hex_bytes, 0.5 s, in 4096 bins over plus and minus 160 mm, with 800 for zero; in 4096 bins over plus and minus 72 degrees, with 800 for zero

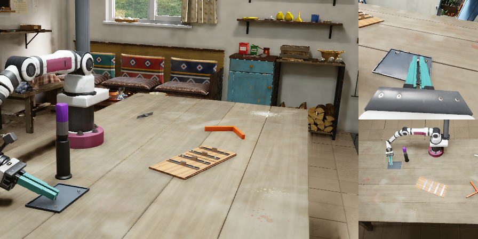R -297 454 982, 91 40 -10, -11 0 -99, 6. Camera 1242, 1 25 97, 100 -4 0

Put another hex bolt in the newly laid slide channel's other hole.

7C17FF81C800800800FF2
